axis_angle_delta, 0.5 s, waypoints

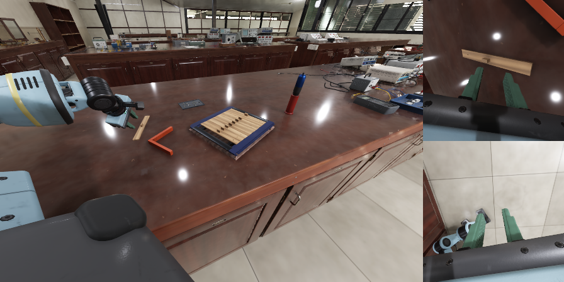R 300 -440 15, -1 0 -100, -34 -94 0, 31. L 441 643 73, 44 42 -80, -72 -37 -59, 36. Base. Head 38 39. Camera 233 53 386, 62 48 -62, 62 -79 0

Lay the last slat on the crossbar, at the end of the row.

right position: 0.0 0.0 0.0
left position: 1.2 1.2 0.1; rotation: -0.51 -0.24 0.82 47.8
head: -0.1 0.0
